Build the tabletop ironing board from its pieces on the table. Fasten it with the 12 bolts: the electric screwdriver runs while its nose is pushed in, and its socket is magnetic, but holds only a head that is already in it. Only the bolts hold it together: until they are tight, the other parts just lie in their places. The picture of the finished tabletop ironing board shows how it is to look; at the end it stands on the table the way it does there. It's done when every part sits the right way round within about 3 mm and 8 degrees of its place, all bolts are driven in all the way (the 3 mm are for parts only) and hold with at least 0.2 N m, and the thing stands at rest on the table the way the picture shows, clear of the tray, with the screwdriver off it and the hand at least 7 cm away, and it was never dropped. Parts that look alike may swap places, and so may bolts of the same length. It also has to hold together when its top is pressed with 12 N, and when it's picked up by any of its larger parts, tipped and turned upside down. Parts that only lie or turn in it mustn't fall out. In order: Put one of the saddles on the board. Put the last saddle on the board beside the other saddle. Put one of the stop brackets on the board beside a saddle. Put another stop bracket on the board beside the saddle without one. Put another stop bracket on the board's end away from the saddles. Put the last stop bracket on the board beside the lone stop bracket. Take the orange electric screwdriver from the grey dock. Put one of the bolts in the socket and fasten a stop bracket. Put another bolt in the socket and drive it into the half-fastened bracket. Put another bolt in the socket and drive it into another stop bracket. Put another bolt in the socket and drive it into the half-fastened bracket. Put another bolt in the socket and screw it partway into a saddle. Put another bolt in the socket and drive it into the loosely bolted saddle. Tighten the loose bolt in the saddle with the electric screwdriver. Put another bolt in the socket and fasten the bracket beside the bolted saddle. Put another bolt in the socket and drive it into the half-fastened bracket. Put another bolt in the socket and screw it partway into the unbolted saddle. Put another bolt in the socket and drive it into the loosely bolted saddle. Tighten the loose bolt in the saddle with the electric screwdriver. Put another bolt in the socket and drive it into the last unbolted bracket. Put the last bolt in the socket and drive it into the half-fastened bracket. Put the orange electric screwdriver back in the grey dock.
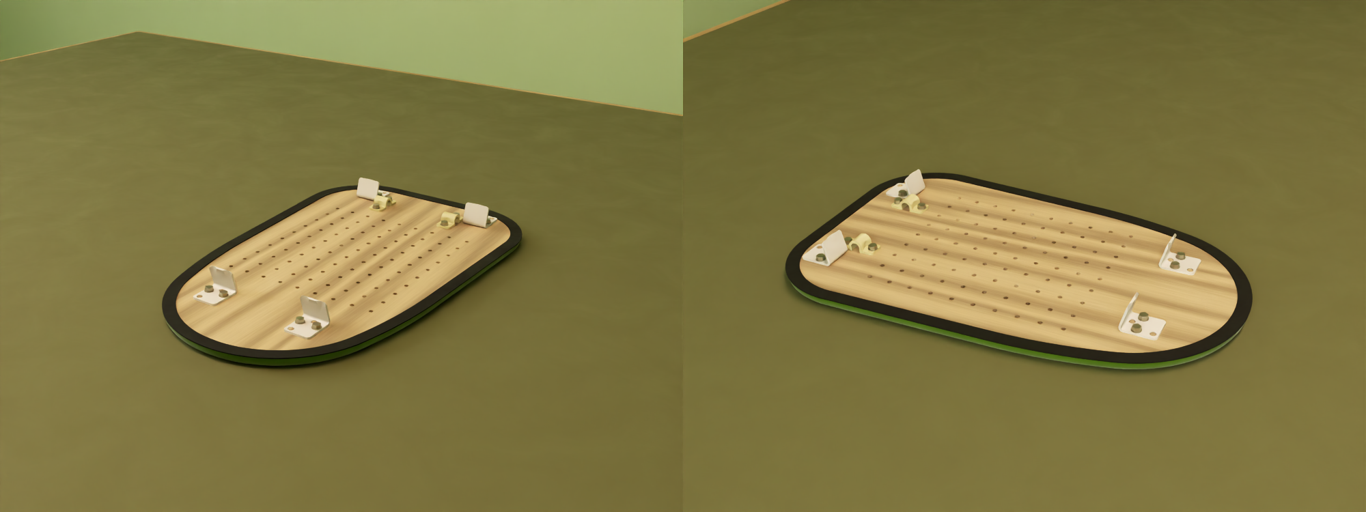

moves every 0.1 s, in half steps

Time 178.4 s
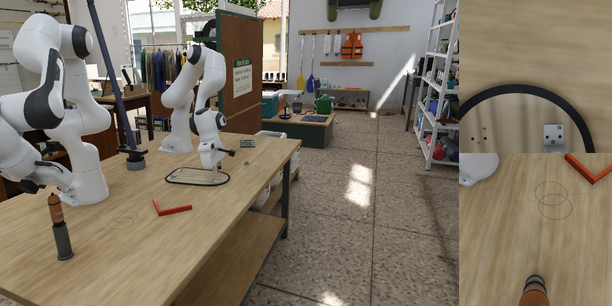C518 R370594456515582556597500475055e355491529 L485638591522597492468500405039e471512684

R500500500 L568486578507512519500
L574494584507512519500
L570496584507512517500
L567498588507510517500
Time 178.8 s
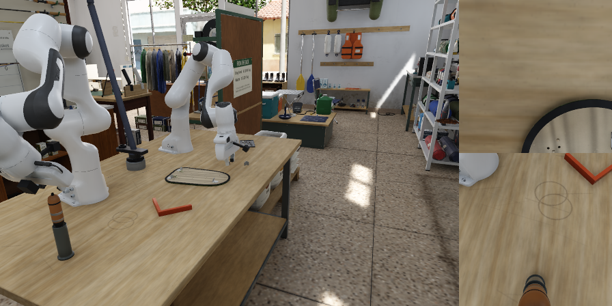C518 R370594456515582556597500475055e355491529 L499634607509600496459500409039e476510698

L565498592506508515500e521500569
L561502594507506512500
L554506593507506512500
L548508590506506510500
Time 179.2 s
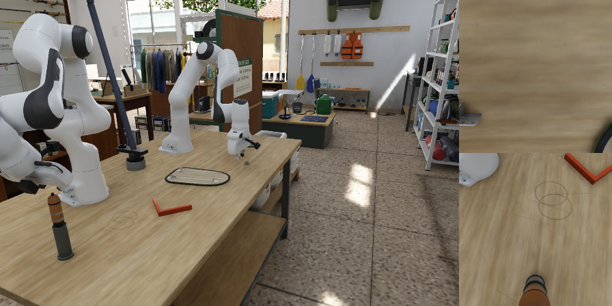C518 R370594456515582556597500475055e355491529 L512634627499600500453500412039e479509711

L544514583504504507500
L532526563503502505500
L521538541504502502500
L509540520
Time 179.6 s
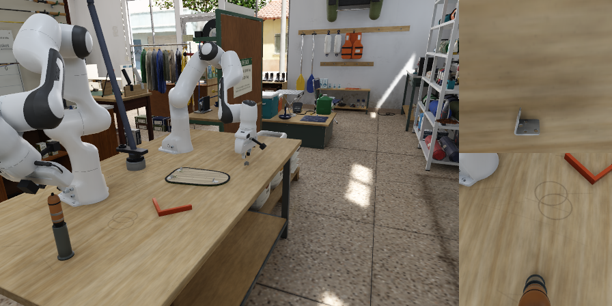C518 R370594456515582556597500475055e355491529 L520638642494600502450499413039e481511718

L503532505
L500518500
L502504499500500500500
hold
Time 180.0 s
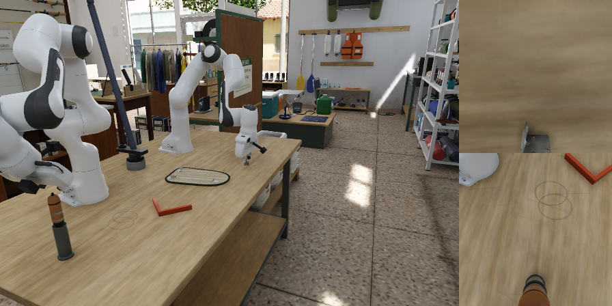C518 R370594456514582556597500475055e355491530 L521644644494600504450500413039e484514717

L499500498
hold
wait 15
L500500500501500502500
L500504500506500510500
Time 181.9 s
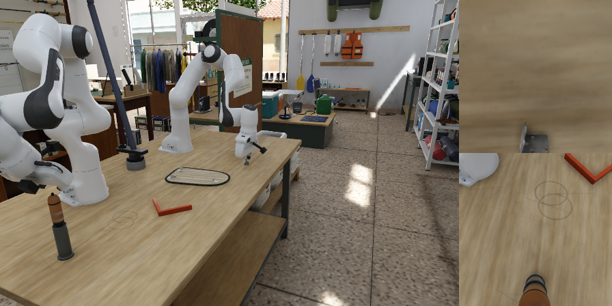C518 R370594456515582556597500475055e355491530 L521644644494600504450500414039e484514717

L498508501512500521500
L497512502515500526500
L497512502516500528500
L497512502516500528500
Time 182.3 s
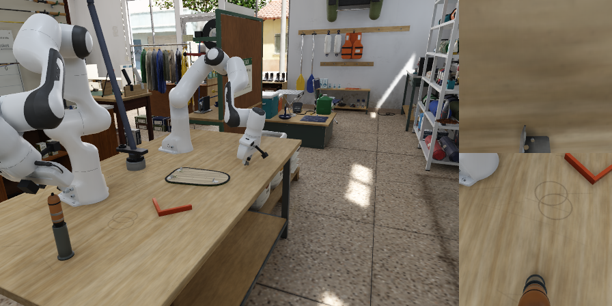C518 R370594456514582556597500475055e355491530 L521646644476596513450500414039e489520716

L498510501518500527500
L498510501516500523500
L498510501510500517500
L499510503505500509500
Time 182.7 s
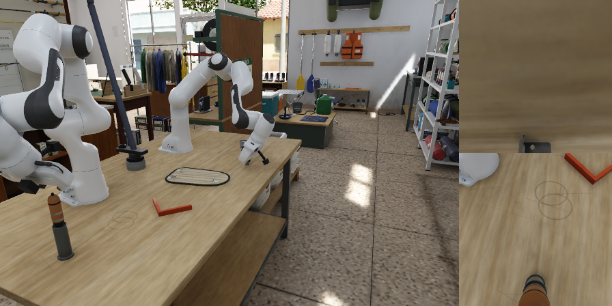C518 R370594456514582556597500475055e355491530 L520649645460589523450500414039e493527713

L500508500502500503500
hold
L500502500
hold
L500500500500500500497
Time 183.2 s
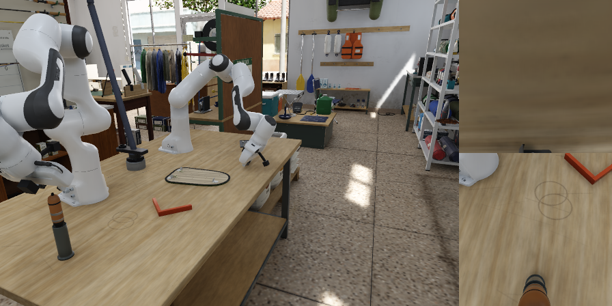C518 R370594456515582556597500475055e355491530 L520650645459588523450500414039e494529713

L500500500500500500496
L500500500500500500509
L500500500500500500497
hold
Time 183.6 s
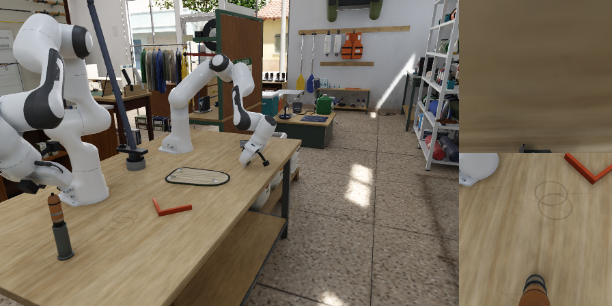C518 R370594456514582556597500475055e355491530 L520650645459588523450500414038e494529713

L500500500500500500497
hold
L500500500500500500497
L500500500500500500497
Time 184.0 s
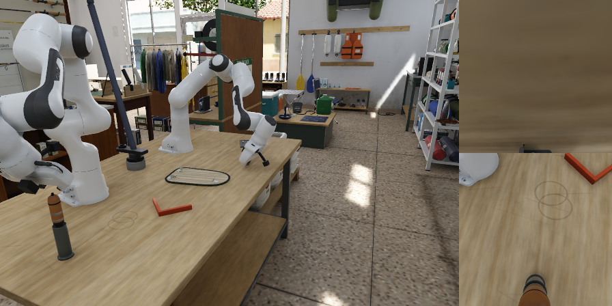C518 R370594456515582556597500475055e355491530 L520650645459588523450500414030e494529713

hold
L500500500500500500497
L500500500500500500497
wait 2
L500500500500500500496
L500500500500500500509
hold
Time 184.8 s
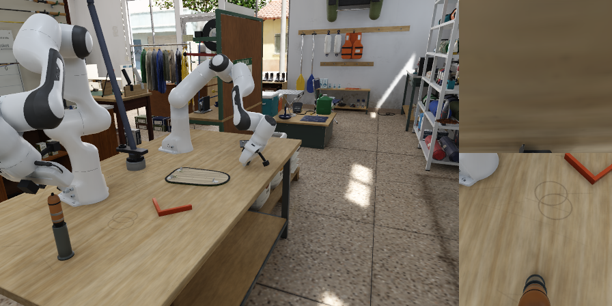C518 R370594456514582556597500475055e355491530 L520650645459588523450500414028e494529713

L499500498500500500497
L499500498500500500497
hold
L500500500500500500497
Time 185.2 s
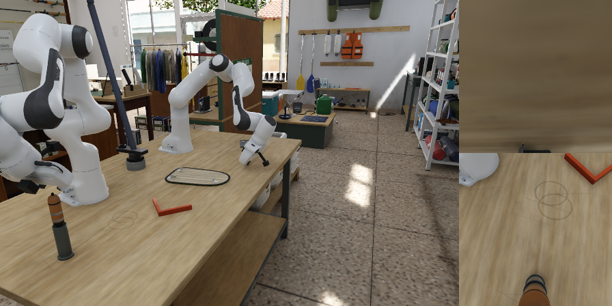C518 R370594456514582556597500475055e355491530 L520650644459588523450500414028e494529713

L500500500500500500497
hold
L500500500500500500497
hold
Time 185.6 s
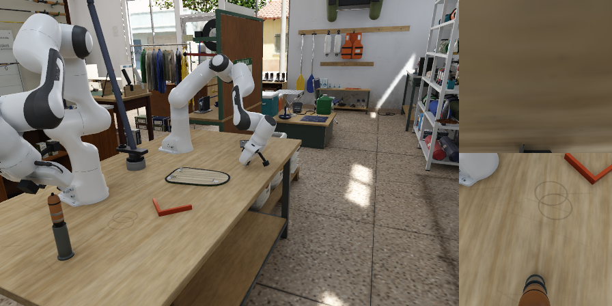C518 R370594456515582556597500475055e355491530 L520650644459588523450500414024e494529713

hold
hold
hold
L500500500500500500496
L500500500500500500509
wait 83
L500498500495494491500
L501494502489488481500
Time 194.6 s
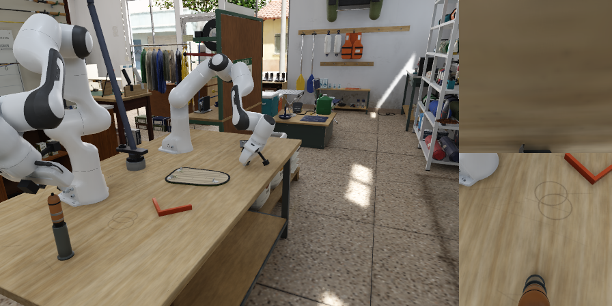C518 R370594456514582556597500475055e355491530 L520649645462590520452500412024e493528713

L503492501487482473500
L503494501486480471500
L503496501487480470500
L504498502487482470500
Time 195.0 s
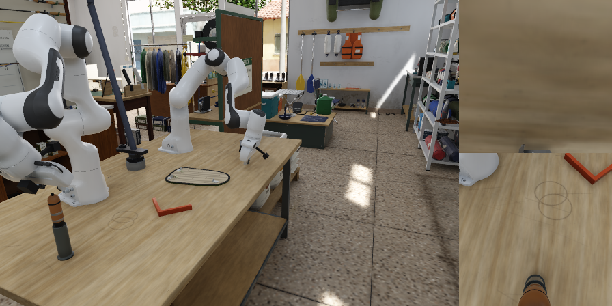C518 R370594456515582556597500475055e355491530 L521648645480598508466500406024e488520716

L503500501489482469500
L501502502489480469500
L500500500491480468500
L503500501494482469500
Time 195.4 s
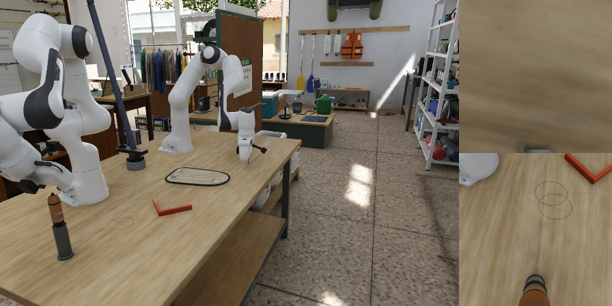C518 R370594456515582556597500475055e355491530 L521648645503600499480500402024e483514713

L503500501495482468500
L501502502495482468500
L498502501495482468500
L501504502498480469500
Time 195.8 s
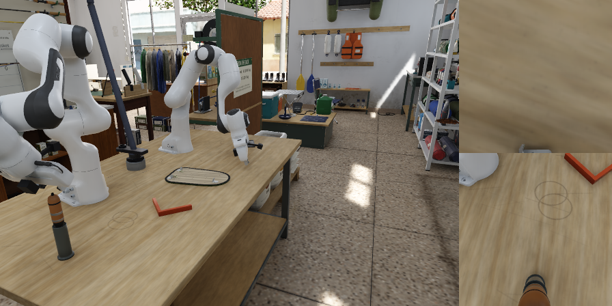C518 R370594456515582556597500475055e355491530 L521649645526596497494499400024e477510701

L501504502501480469500
L501506502504482470500
L498504501502486476500
L498504501502490483500
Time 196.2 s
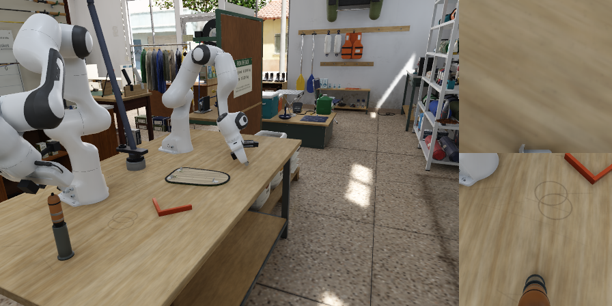C518 R370594456514582556597500475055e355491530 L521650645545589502506499400024e474509694

hold
L497502499501498497500
hold
hold
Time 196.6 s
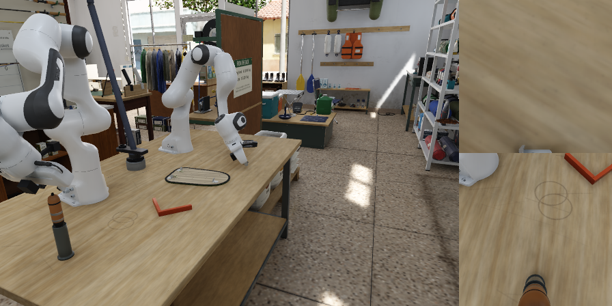C518 R370594456515582556597500475055e355491530 L521650645547588503508500400024e473509694

hold
hold
L500500500500500500515
hold
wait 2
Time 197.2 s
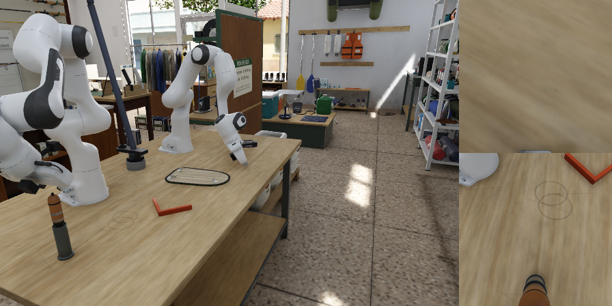C518 R370594456514582556597500475055e355491530 L521650645547588503508500400039e473509694

hold
hold
L500496500
L500482500
L501470502500494500500
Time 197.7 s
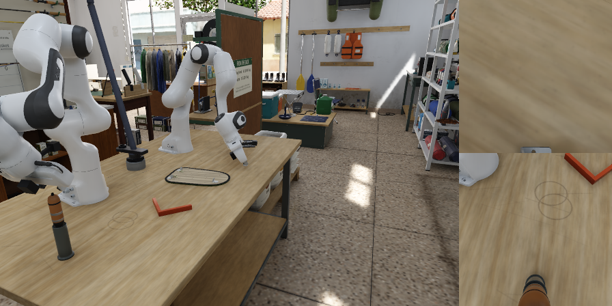C518 R370594456515582556597500475055e355491530 L521647645547588504508500400039e472508694

L501470502500478500500
L501480502500462500497
L498490501500452500509
L499494503500446500500
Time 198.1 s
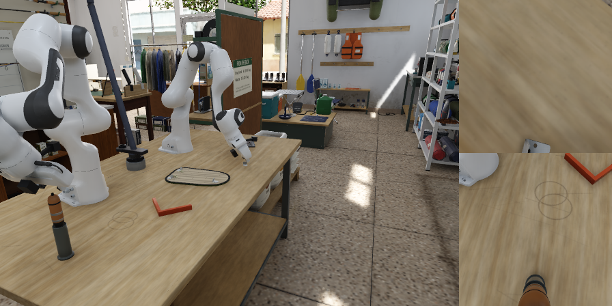C518 R370594456515582556597500475055e355491530 L521644646543588517537499407038e468505694

L499498503500442500500
L499498503500442500497
L498498501500442500509
L501496502500442500500
